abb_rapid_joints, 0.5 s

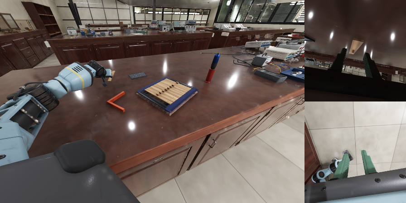R joints 61 122 -40 139 -79 61 -131, 300 -440 15, -1 0 -100, -34 -94 0, 31. L joints 93 73 -49 61 47 -48 -139, 607 791 42, 56 55 -61, -70 71 -1, 42. Torso joints 239. Base. Head 38 39. Camera 232 53 390, 62 48 -62, 62 -79 0
T_ROB_R: MoveAbsJ [60.9,121.5,-40.4,139.2,-79.0,60.7,-131.0], vmax, fine, tool0;
T_ROB_R: g_MoveTo 30.6;
T_ROB_L: MoveAbsJ [92.6,72.9,-48.7,60.8,47.1,-48.1,-139.4], vmax, fine, tool0;
T_ROB_L: g_MoveTo 41.6;
Set_torso [238.7];
Set_base [0.0,0.0,0.0];
Set_head [38.0,38.6];

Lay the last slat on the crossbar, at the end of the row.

T_ROB_R: MoveAbsJ [60.8,121.5,-40.3,139.2,-79.0,60.8,-130.9], vmax, fine, tool0;
T_ROB_L: MoveAbsJ [91.5,70.0,-48.7,55.2,47.8,-43.8,-140.8], vmax, fine, tool0;
Set_head [37.9,38.6];
